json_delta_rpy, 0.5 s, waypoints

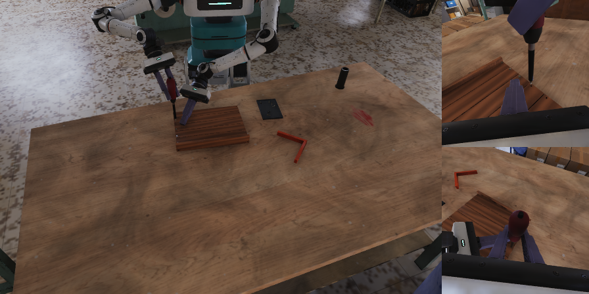R 519 -225 939, 61 35 -71, 50 -87 0, 29. L 531 -194 805, 73 -43 -53, -50 -86 1, 0. Base. Camera 1592 -123 1693, -71 6 -70, 9 100 0

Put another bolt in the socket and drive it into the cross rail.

{"right": {"position": {"x": -0.1, "y": -2.0, "z": -8.6}, "rotation": {"roll": 0.1, "pitch": -0.7, "yaw": 0.0}, "grip": 0.01}, "left": {"position": {"x": -0.1, "y": 0.7, "z": -1.9}, "rotation": {"roll": 0.1, "pitch": 0.2, "yaw": 0.1}}}
